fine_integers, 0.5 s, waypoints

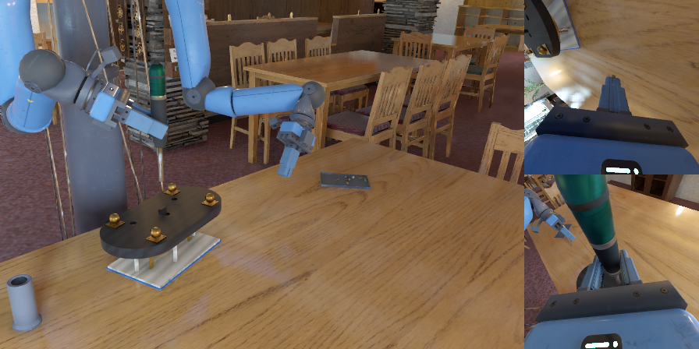R 476 -45 305, 40 79 -47, 90 -45 1, 31. L 409 324 112, 26 -56 -78, 0 81 -58, 2. Base. Camera 1291 -403 573, -74 55 -38, 58 81 3
47618,-4465,30484,-19631,-12213,-11830,3065,40926,32443,11178,-1122,27491,-8863,169,0,0,0

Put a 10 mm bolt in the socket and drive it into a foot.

45762,-2199,31147,-19507,-12200,-11654,0,42408,22242,13742,-8396,26601,-14013,3,-2,-5,-2
